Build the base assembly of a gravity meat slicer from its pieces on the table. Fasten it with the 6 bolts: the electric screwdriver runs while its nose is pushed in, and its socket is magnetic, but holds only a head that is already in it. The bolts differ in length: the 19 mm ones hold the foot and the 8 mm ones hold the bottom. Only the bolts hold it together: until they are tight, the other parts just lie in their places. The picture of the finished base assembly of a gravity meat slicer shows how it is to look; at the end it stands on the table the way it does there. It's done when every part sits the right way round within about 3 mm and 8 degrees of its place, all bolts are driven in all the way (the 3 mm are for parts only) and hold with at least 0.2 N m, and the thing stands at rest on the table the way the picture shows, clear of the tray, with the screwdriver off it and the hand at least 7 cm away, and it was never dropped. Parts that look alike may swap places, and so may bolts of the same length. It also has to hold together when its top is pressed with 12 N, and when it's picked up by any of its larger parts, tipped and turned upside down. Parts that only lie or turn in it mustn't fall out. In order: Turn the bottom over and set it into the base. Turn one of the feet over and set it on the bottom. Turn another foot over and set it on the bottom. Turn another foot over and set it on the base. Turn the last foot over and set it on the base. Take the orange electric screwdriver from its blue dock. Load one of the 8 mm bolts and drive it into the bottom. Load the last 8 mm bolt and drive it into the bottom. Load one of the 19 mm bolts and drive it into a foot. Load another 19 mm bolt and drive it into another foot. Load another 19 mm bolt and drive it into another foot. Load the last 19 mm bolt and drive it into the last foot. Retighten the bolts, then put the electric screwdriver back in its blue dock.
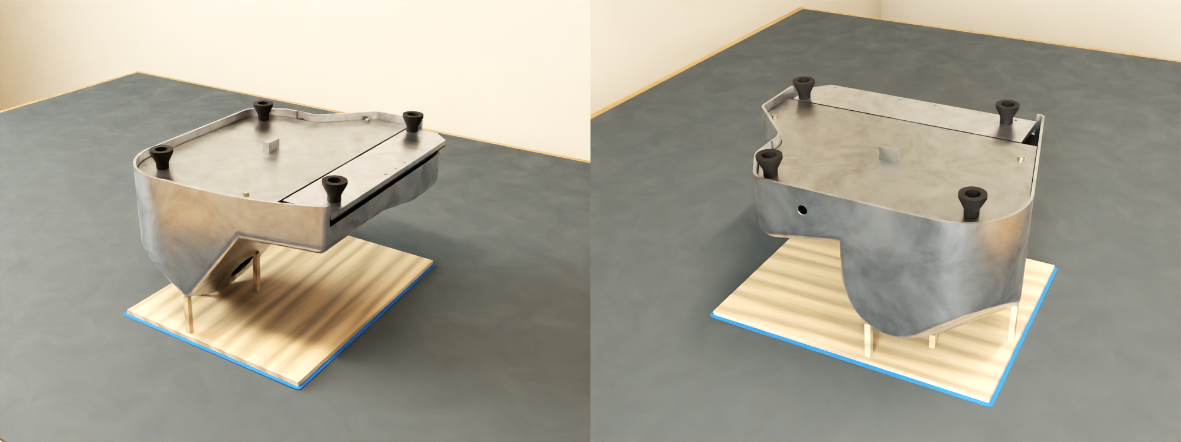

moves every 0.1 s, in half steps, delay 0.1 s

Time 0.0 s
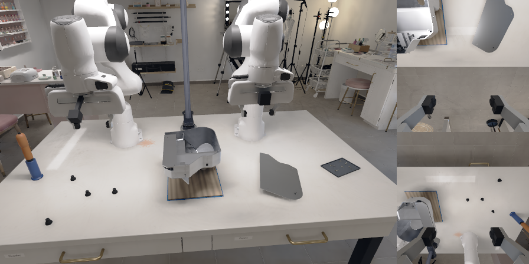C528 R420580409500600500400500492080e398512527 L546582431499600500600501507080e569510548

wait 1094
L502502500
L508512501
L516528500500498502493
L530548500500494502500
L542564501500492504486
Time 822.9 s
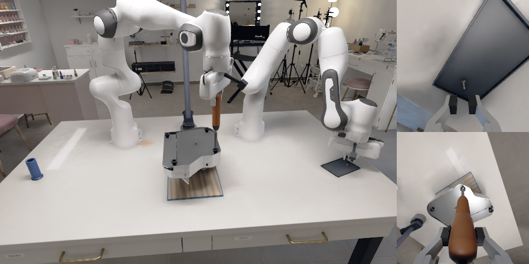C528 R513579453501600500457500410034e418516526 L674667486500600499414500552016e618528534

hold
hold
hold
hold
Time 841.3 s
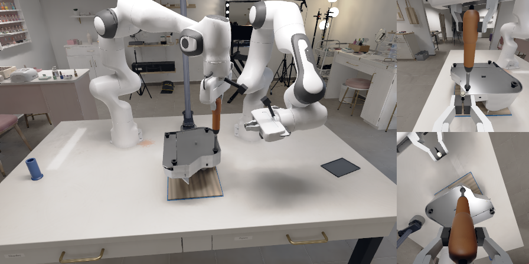C528 R514583453501600499457500410034e418516525 L540602450401511492492500600002e581512539

hold
hold
hold
hold
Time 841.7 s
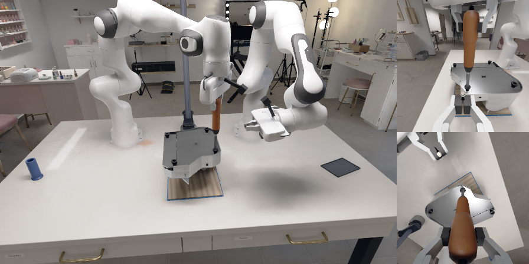C528 R514583453501600499457500410034e418516525 L540602450401511492492500600002e581512539

R500508500
hold
hold
hold
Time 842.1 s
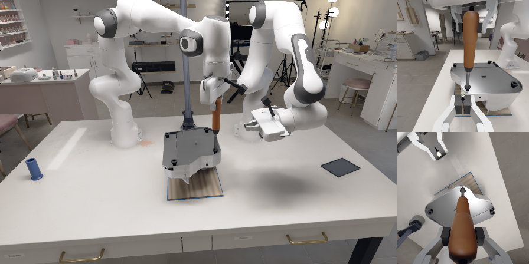C528 R513583453501600499457500410034e418516525 L540602450401511492492500600002e581512539

hold
hold
hold
hold
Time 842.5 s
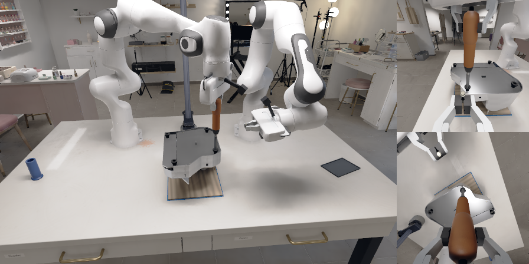C528 R513583453501600499457500410034e418516525 L540602450401511492492500600002e581512539

R500508500
hold
R500508500
hold
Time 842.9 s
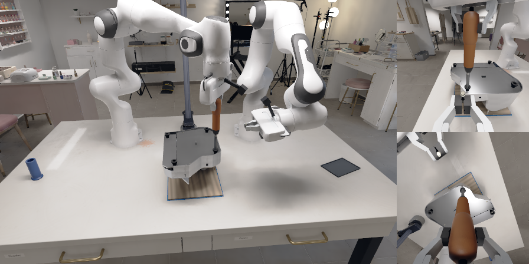C528 R513583453501600499457500410034e418516525 L540602450401511492492500600002e581512539

hold
R500508500
hold
R500508500
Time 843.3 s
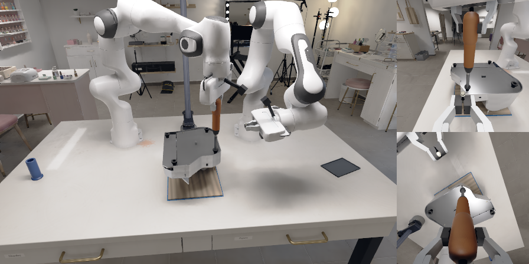C528 R513583453501600499457500410034e418516525 L540602450401511492492500600002e581512539

hold
R500508500
hold
R500508500
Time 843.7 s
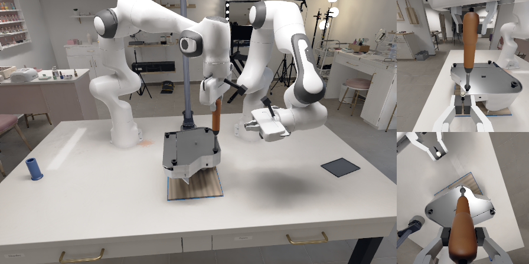C528 R513583453501600499457500410034e418516525 L540602450401511492492500600002e581512539

hold
hold
hold
hold
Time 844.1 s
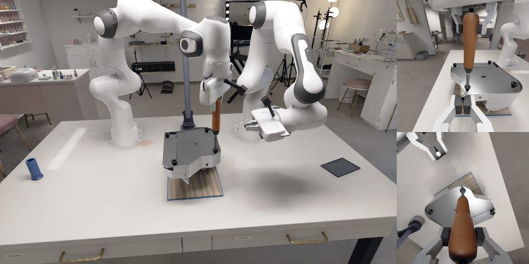C528 R513584453501600499457500410034e418516525 L540602450401511492492500600002e581512539

hold
hold
hold
hold
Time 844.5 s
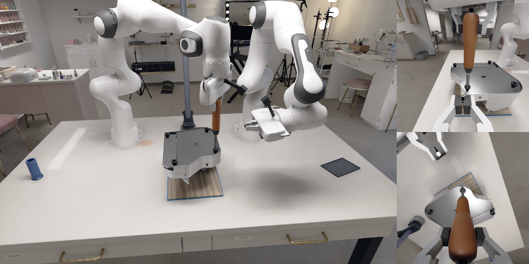C528 R513583453501600499457500410034e418516525 L540602450401511492492500600002e581512539

hold
hold
hold
hold
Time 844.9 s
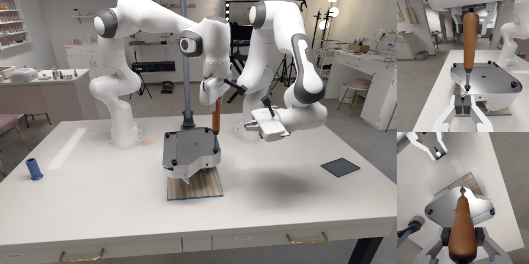C528 R513583453501600499457500410034e418516525 L540602450401511492492500600002e581512539

hold
hold
hold
hold
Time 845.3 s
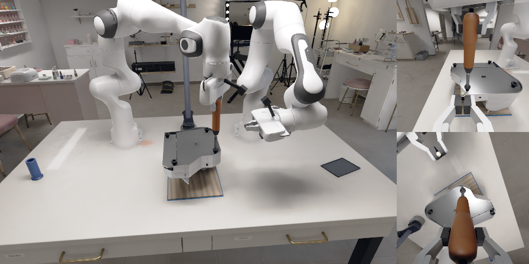C528 R513583453501600499457500410034e418516525 L540602450401511492492500600002e581512539

hold
hold
hold
hold
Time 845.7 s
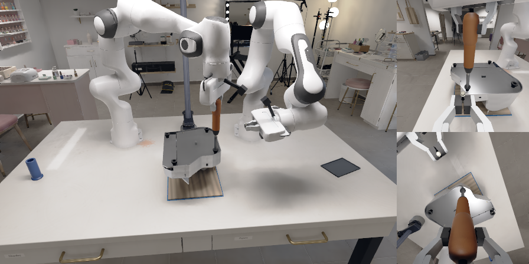C528 R513583453501600499457500410034e418516525 L540602450401511492492500600002e581512539

hold
hold
hold
hold
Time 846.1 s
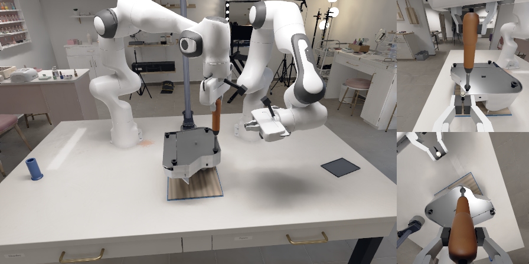C528 R513583453501600499457500410034e418516525 L540602450401511492492500600002e581512539

hold
hold
hold
hold
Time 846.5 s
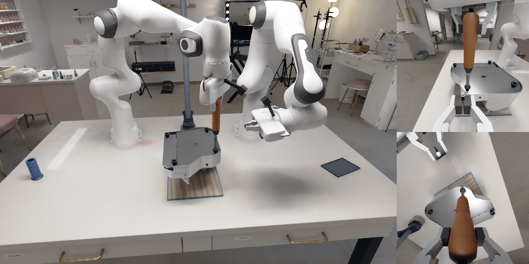C528 R513583453501600499457500410034e418516525 L540602450401511492492500600002e581512539

hold
hold
hold
hold
